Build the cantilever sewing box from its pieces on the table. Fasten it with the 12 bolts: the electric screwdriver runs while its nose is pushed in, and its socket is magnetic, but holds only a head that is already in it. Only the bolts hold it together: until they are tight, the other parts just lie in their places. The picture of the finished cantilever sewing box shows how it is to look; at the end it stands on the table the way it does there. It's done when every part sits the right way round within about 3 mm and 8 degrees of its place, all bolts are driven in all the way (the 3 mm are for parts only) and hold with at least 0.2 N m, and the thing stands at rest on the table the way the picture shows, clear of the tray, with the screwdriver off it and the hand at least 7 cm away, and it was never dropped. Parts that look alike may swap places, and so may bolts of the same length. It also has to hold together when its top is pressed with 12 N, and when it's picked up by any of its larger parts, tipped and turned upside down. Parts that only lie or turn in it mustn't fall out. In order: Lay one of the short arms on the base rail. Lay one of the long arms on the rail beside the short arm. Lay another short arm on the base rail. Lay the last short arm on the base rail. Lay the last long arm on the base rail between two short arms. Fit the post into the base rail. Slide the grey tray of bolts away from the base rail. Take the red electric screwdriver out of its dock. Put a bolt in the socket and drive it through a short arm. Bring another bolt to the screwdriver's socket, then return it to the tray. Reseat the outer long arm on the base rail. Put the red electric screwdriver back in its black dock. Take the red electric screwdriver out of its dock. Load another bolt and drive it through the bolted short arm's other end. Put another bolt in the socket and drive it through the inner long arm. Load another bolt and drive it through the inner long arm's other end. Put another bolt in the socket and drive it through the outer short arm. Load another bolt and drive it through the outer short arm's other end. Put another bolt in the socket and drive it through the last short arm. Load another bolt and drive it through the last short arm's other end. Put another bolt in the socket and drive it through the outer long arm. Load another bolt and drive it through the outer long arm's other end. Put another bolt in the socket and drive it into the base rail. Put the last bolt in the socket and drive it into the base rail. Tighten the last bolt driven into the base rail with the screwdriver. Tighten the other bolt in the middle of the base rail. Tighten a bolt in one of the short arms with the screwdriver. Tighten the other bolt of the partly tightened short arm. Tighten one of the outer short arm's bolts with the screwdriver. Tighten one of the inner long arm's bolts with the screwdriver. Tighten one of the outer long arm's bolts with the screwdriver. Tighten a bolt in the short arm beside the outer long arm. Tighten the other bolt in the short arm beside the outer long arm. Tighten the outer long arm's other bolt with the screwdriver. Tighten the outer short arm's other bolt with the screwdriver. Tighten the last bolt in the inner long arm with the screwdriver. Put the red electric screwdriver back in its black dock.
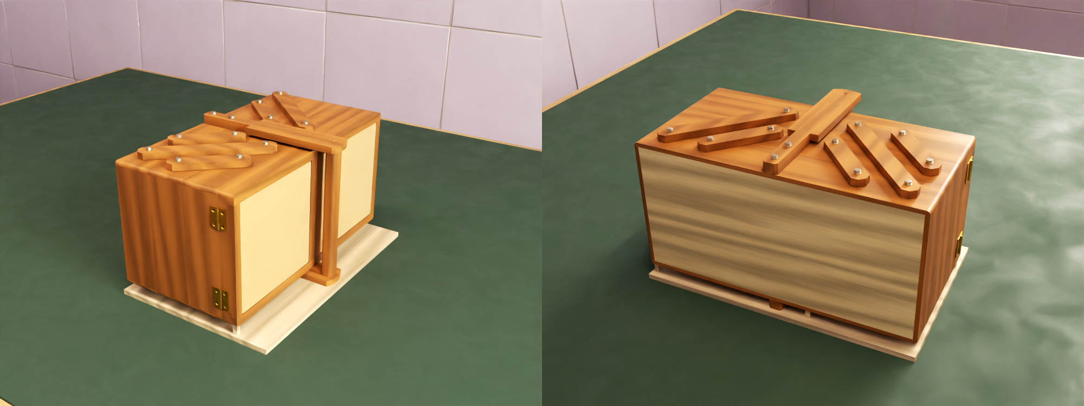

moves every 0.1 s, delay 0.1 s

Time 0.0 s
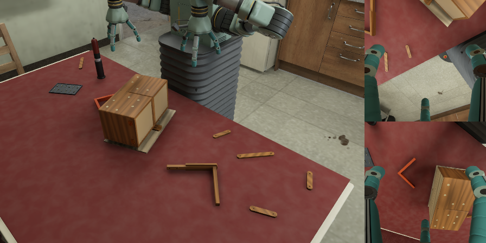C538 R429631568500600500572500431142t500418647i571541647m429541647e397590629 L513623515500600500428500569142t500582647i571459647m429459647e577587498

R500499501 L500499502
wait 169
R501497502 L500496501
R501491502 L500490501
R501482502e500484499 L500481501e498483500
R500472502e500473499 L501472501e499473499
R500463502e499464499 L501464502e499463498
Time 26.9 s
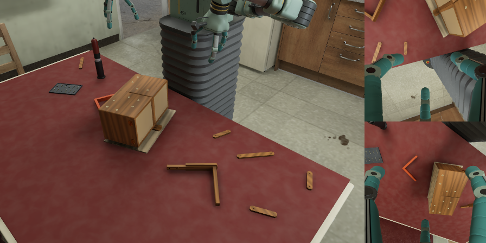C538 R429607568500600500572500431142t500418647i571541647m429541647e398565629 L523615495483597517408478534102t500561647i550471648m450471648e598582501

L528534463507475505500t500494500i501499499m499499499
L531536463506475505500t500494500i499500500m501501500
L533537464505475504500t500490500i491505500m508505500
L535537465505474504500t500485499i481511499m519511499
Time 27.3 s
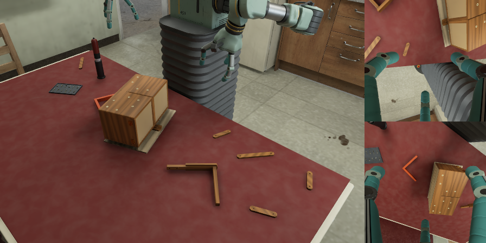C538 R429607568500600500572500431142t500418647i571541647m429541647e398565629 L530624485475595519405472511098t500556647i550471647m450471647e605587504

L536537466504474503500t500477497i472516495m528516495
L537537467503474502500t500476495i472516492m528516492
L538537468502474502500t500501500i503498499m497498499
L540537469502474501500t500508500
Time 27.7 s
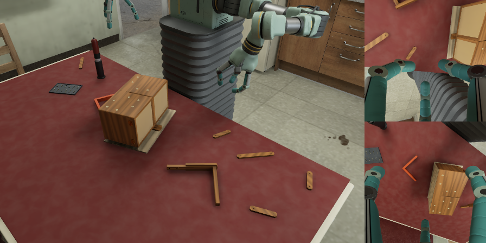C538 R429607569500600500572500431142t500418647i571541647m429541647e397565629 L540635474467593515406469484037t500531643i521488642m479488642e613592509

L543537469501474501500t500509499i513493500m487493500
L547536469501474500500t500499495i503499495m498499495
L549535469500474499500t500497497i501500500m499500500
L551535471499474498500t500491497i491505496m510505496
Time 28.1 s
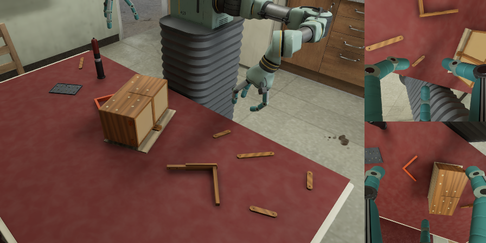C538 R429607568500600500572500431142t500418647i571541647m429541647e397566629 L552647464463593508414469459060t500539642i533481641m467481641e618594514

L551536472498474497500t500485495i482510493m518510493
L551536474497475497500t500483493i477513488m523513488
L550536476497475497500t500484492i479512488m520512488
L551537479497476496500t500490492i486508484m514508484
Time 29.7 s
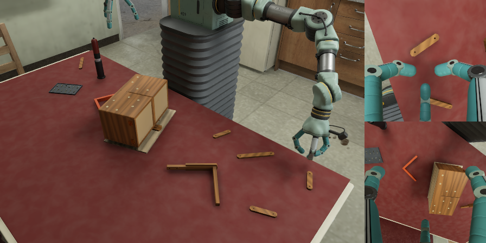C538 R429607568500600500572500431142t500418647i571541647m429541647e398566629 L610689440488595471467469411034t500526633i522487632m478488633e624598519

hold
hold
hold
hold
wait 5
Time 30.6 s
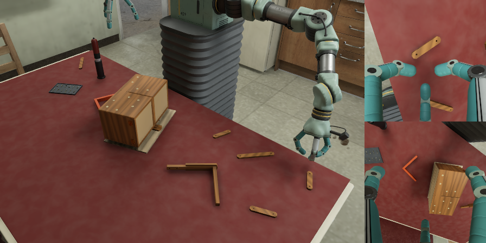C538 R429607568500600500572500431142t500418647i571541647m429541647e398566629 L611689440489595470468468411034t500526633i522487632m478488633e624598519

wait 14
L500501500
L500509496
L502519490
L503532482
L505540478
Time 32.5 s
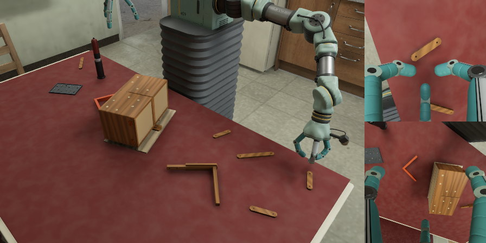C538 R429607569500600500572500431142t500418647i571541647m429541647e398566629 L611692438489595470468468411034t500526633i522487632m478488633e622599517

L505541479499500500500
L504535484
L502526491
L501518497t500498500m501500500
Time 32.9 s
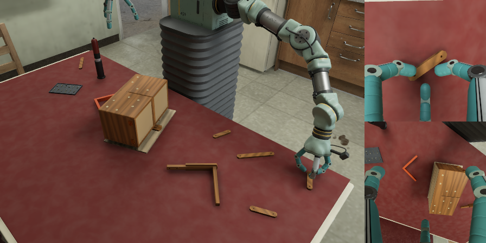C538 R429607568500600500572500431142t500418647i571541647m429541647e398566629 L612705432489595470468468411034t500526633i522487632m478488633e610608508

L500511501t500496499i497502499m504502498
L500506501t500494497i493504496m507504496
L499503501t500493497i491505495m509505495
Lt500501501i501499502m498499502
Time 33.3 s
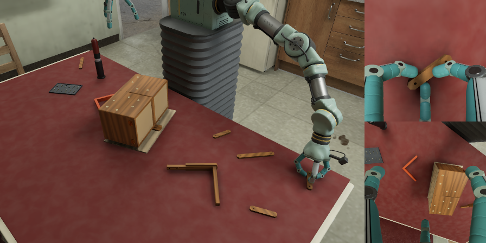C538 R429606569500600500572500431142t500418647i571541647m429541647e398566629 L613709431489595469468467411022t500520630i517491629m484491630e606614507

hold
Lt500503502i503498503m497498503
Lt500499500i500500501m501500501
L499501503t500495498i496502499m505502499
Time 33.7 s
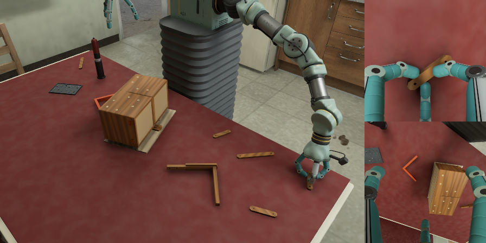C538 R429607569500600500572500431142t500418647i571541647m429541647e398566629 L613709431489595469468467411025t500522632i517490631m483491631e606614507

Lt500493497i492504497m508504497
Lt500494497
L499500501i492503497m508503497
L499500501t500504503i501497502m499497502
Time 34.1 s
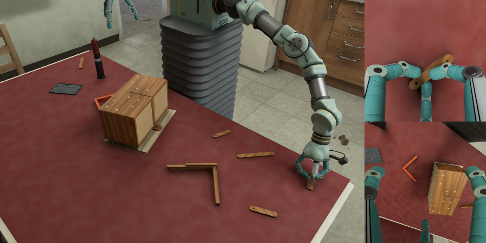C538 R429607569500600500572500431142t500418647i571541647m429541647e398566629 L613709431489595469468468411017t500515629i516493630m484494631e606614507

Lt500504503m500497502
Lt500501502i498499500m503498500
Lt500497499i495501498m506501498
Lt500494497i492503496m508503496
hold
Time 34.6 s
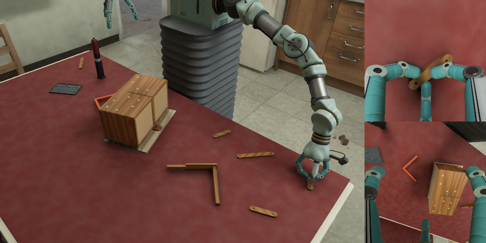C538 R429607569500600500572500431142t500418647i571541647m429541647e398566629 L613709431489595469468467411019t500517631i516492631m484493631e606615507

L499500501
Lt500499500
hold
hold
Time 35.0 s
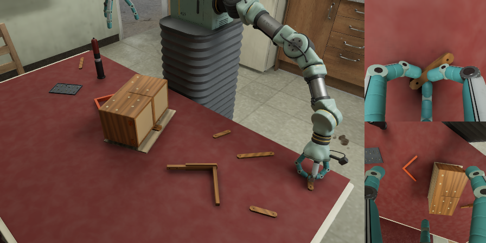C538 R429607569500600500572500431142t500418647i571541647m429541647e398566629 L613709431489595469468468411015t500512629i516494630m484495631e606615507

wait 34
R500499501499499499500t500503501i497498501m503498501 L498498501
R500499502499497498500t500506502i492495503m508495503 L498495501
R500500502498492495500t500514504i482489505m518489505 L498488500
R500500502497487492500t500524505i468482505m532482505 L499478501
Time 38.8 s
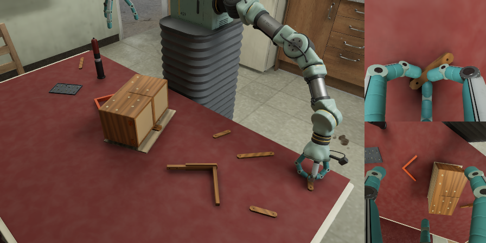C538 R429607568501600500572499431141t500421648i568539648m432539648e398566629 L613709431489595469468468411015t500512629i516494631m484495631e606614507

R499500502496483489500t500522503i471483503m529483503 L496469502500499502500
R499499502495480487500t500523500i470483498m530483498 L488463505501497505500
R499500502495479486500t500511498i487493497m513493497 L475463507503493509500
R500500502494478485500t500515495i484491492m517491492 L462467509504489513500
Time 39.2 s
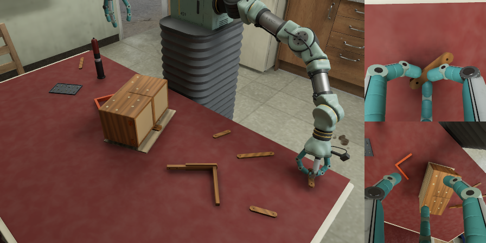C538 R429607568512599497583488445065t500450652i531518651m469518651e395570633 L611701431487594470470467410015t500512629i516494631m484495631e611606509

R500500501492479485500t500507497i493496495m507496495 L452471511506486516500
R500500501491479485500t500493498i510506499m490506499 L445473512507485518500
R500500501490480485500t500490499i519511501m481511501 L442474513509484519500
R500500502489480485500t500482498i528517500m471516500 L439474515509484519500
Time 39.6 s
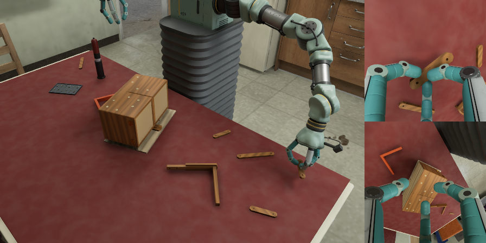C538 R430607568526596494589474463049t500457648i524514646m476514646e393574635 L599694433478594472485469406015t500512629i516494631m484495631e615602511

R500500502487481485500t500496499i513508499m486508499 L438475516510484519500
R500501502486481486500t500492499i513507499m487507499 L439476518511484519500
R499501502485482486500t500499500i503501500m497502500 L439477518513484519500
R499501502484483486500i502501500m498501500 L440478518514485518500
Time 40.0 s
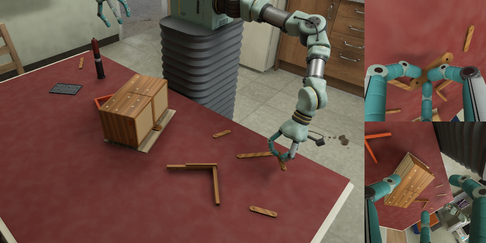C538 R430607568542590490589457486094t500445647i547527647m453527647e391581638 L581687438465591477506478403015t500512629i516494631m484495631e617600513

R498500502483484486500t500505500i495497500m505497500 L439477519515485518500
R498501501482485486500t500515499i483490498m517490498 L439476520515486517500
R498500501481486486500t500522498i474485496m526485496 L439475521516486517500
R497501501480488487500t500531493i464479488m536479488 L439476521517486516500
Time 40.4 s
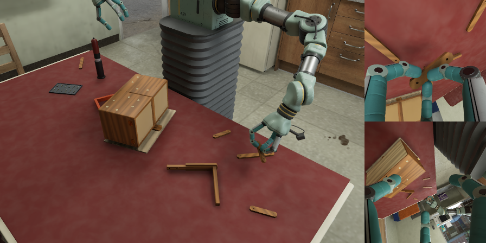C538 R430608568556581484583445509086t500448647i544525647m456525647e390588642 L562680443452586484525495403015t500512629i516494631m484495631e617600512

R497501501479489487500t500499501i504502501m497502501 L440476522518487515500
R496501501478490488500 L442476523519487514500
R495501501478491488500t500492500i507504494m493504494 L443476523520488514500
R494502501477492489500t500503492i502502494m498502494 L443476524520488514500e485498488
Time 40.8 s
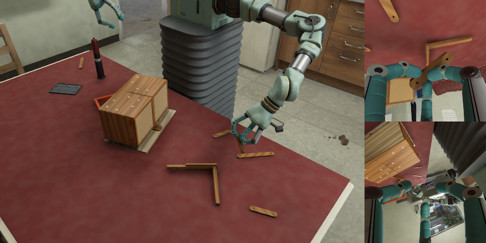C538 R430608567570567475571439534063t500458646i533519646m467519646e389599647 L542673451440579492538520410015t500512629i516494631m484495631e614600510

R494502500476494490500t500503494 L442476525521489513500
R493502500475496490500t500502495i502502499m497502499e502533515 L442476526521489512500t500501500
R493502500474498491500t500503495i498498494m502498494 L443476528522490511500e481499486
R492502501474499492500t500503496i497498494m503498494 L444476529523491510500
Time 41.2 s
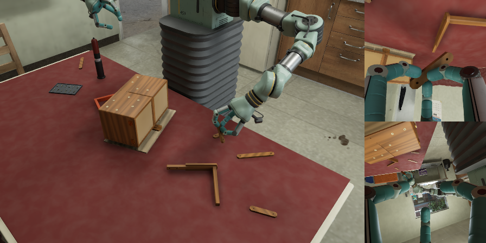C538 R428608567577554466563442551057t500463640i531518639m469518639e389605651 L527667457431573500544541420015t500512629i516494631m484495631e611599508

R490501501474501493500t500505495i497498495m504498495 L445475529524491509500
R501499502501500500500t500502497i496498498m504498498 L502499501499500500500
hold
Rt500501499
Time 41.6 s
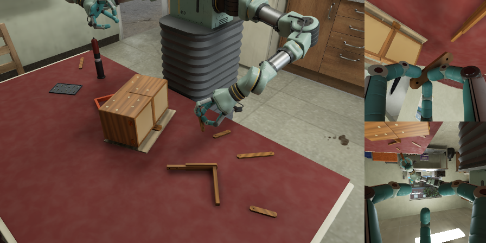C538 R426609566580539456559452564047t500468634i527516633m473516633e390613656 L512661465425566508546561435015t500513629i516494631m484495631e606599505

Rt500503500m501499500
Rt500504500
Rt500501500i497498498m503498498 Lt500499500
Rt500501500i499500500m501500500
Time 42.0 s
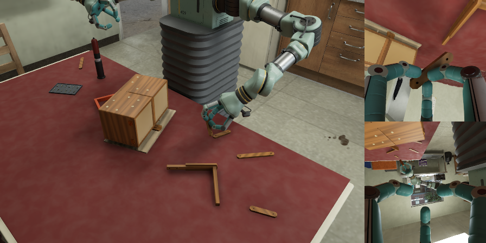C538 R428608566580546461560446559042t500470633i525515633m475514633e389610654 L519664461427569504545552428015t500513629i516494631m484495631e609599507

hold
Rt500501500m499501501
hold
Ri501500500m499500500 L501498501
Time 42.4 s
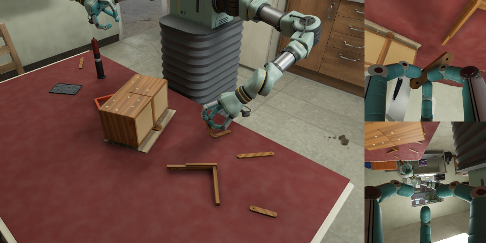C538 R427608566580546461560446559040t500471633i524514632m476514632e389610654 L519664461428569504545552427015t500512629i516494631m484495631e609599507

L501496501500501499500
R498499502496500500500 L494492504503500500500
R496499502489500498500 L479485511509498503500
R492500502482501497500 L463480519516495506500
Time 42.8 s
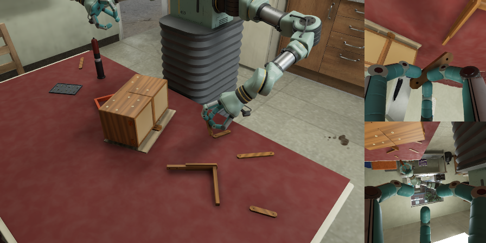C538 R427608566580546460560447560041t500471633i525514632m475514632e389610654 L519663462428569505545552428015t500512629i516494631m484495631e609599507

R490501502477502495500 L452477525521493507500
R487502502475504496500t500502499i498499499m502499499 L448477528524492507500
R486502501474506496500t500506497i492496496m508496496 L447477529525493507500
R485502500474508498500t500510495i487492493m513492493 L448477530526493506500
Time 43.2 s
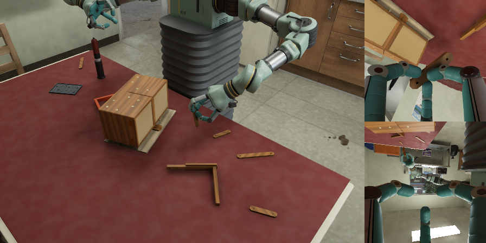C538 R424608566580533450560459569039t500472632i524514632m476514632e391616658 L505657468423562513546569444015t500512629i516494631m484495631e604599504

R485501500474509499500t500514492i482489488m518489488 L449477531526494506500t500501500
R483502501475511500500t500512495i486492492m514492492 L450477532526495505500
R482502501476512501500t500493505i509505507m491505507 L451476532526496504500
R481502502478514502500t500489507i513508510m487508510 L451476532526496503500
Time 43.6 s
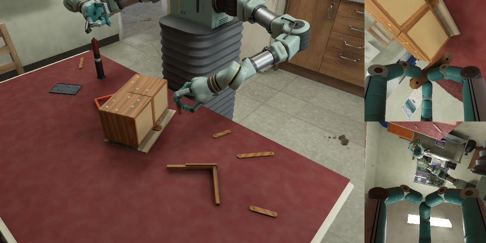C538 R419609565575517436566478572004t500487625i508504623m493504622e393624665 L490650478419553524545583467015t500513629i516494631m484495631e597600500

R481501502479515504500 L452476534527497502500
R483501503482514504500m494504503 L452477535527497501500t500499500
R486501503486512503500 L453478536527498500500e463500487
R491500503490508502500 L454478535527499499500
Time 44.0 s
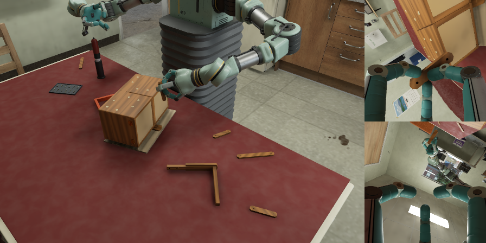C538 R413609565565505424576495564033t500475632i521512632m479512632e397631672 L476644488417544534544589493015t500513629i516494631m484495631e589601497

R495500502 L456477535527500498500
L457475534527500497500
L459476535526501496500
L460476535526501496500
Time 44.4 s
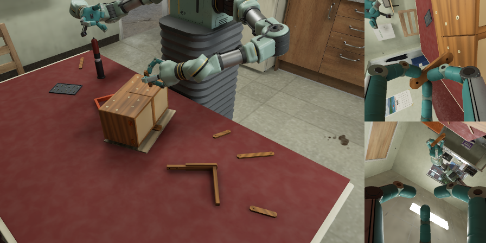C538 R411609566560501420580500560034t500475632i521512633m479512633e399634674 L462637499418535545547587518015t500512629i516494631m484495631e578601493

L461477536526502495500
L463478536526502494500t500501500
L464479536526503493500
L465479535525503493500
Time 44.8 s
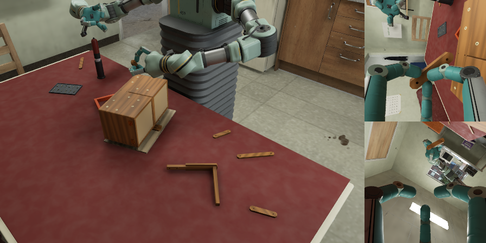C538 R411609566560501420580500560034t500475632i521512633m479512633e399634674 L451630509421526555552576539015t500512629i516494631m484495631e567600492

L465480535525504492500
L466481535525505491500
L466482536525505490500t500499500
L467483536524506489500
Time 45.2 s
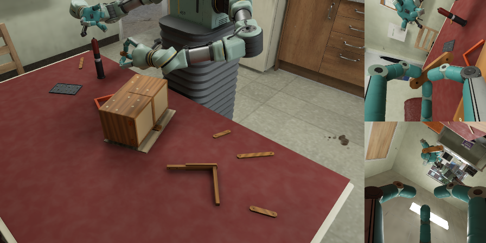C538 R411609566560501420580500560034t500475632i521512633m479512633e399634674 L440624520425518564560559554015t500513629i516494631m484495631e555601491

L467484536523506489500
L468485536523506488500
L470485537523507488500
L471485536522507487500
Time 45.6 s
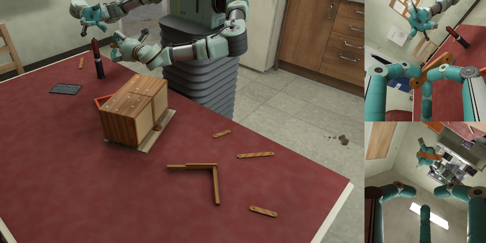C538 R411609566560501420580500560034t500475632i521512633m479512633e399634674 L430620531431510572570536562015t500512629i516494631m484495631e542601492

L473486535521507487500
L477487531518507488500t500501500
L482490525515505490500
L488492517510504493500
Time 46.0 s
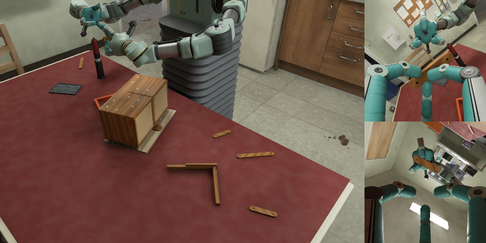C538 R411610566560501420580500560034t500475632i521512633m479512633e399634674 L422615542438503579578511561015t500513629i516494631m484495631e528600496

L494495510
hold
Lt500499500
hold
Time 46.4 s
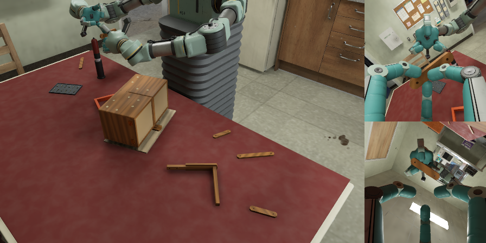C538 R411610566560501420580500560034t500475632i521512633m479512633e399634674 L420614545440501580580505560015t500513629i516494631m484495631e525600497

hold
hold
hold
hold
hold
Lt500501500
hold
hold
hold
hold
Lt500499500
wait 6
Lt500501500
hold
hold
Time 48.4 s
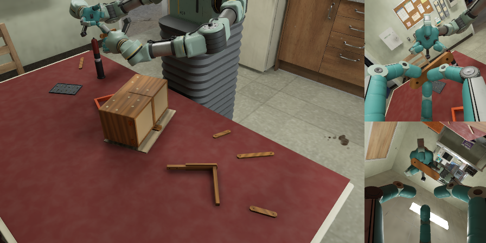C538 R411609566560501420580500560034t500475632i521512633m479512633e399634674 L420614545440501580580505560015t500512629i516494631m484495631e525600497

hold
hold
Lt500499500
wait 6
R504500496500501501500
R509503488 Lt500501500
R517507476500502501500
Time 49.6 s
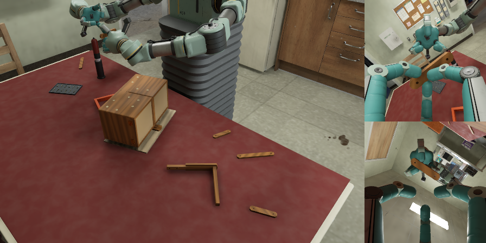C538 R411610565560501420580500560034t500475632i521512633m479512633e399634674 L420614545440501580580505560015t500512629i516494631m484495631e525600497

R526512464501502501500
R531513459501503501500
R531510462 Lt500499500
R497496507500500500500t500501500
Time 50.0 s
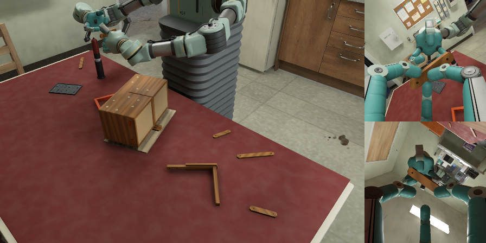C538 R418613555558502419581500558034t500475632i521512633m479513633e399637668 L420615545440501580580505560015t500513629i516494631m484495631e525600497

hold
hold
hold
hold
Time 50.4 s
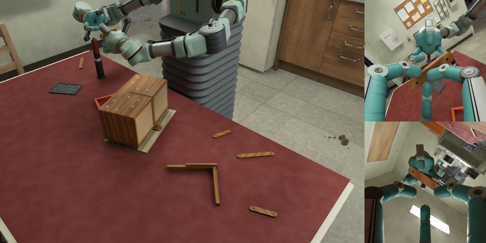C538 R416612558559502419581500559033t500476632i521512633m479513633e399636669 L420614545440501580580505560015t500512629i516494631m484495631e525600497

hold
R502498499 Lt500501500
hold
hold
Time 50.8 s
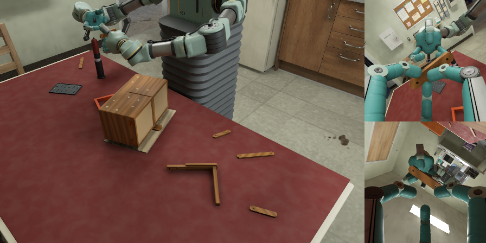C538 R415612559559502419581500559033t500476632i521512633m479513633e399636670 L420615544440501580580505560015t500512629i516494631m484495631e525600497

R504499498
R511502487
R502499500 Lt500499500
R500498503
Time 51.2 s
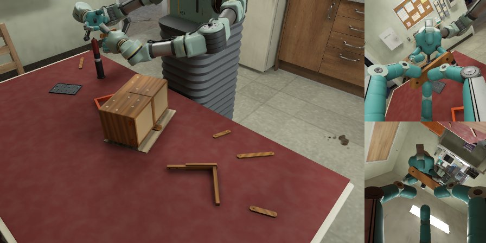C538 R416613557559502419581500559033t500476632i521512633m479513633e399636669 L420614545440501580580505560015t500513629i516494631m484495631e525600497

hold
hold
hold
hold
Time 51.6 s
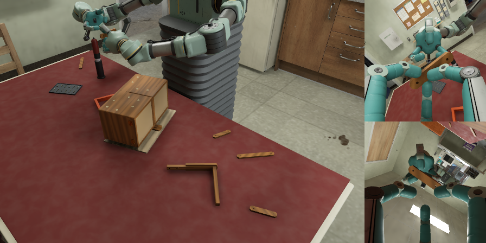C538 R415612559559502419581500559033t500476632i521512633m479513633e399636670 L420614545440501580580505560015t500512629i516494631m484495631e525600497

hold
Lt500501500
hold
R503499499
R509501491
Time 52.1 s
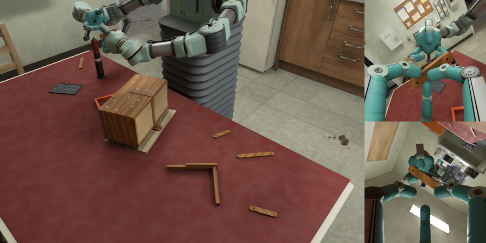C538 R415612559559502419581500559033t500476632i521512633m479513633e399636670 L420614545440501580580505560015t500513629i516494631m484495631e525600497

R516505480500501500500
R502499500500500500500 Lt500499500
hold
hold
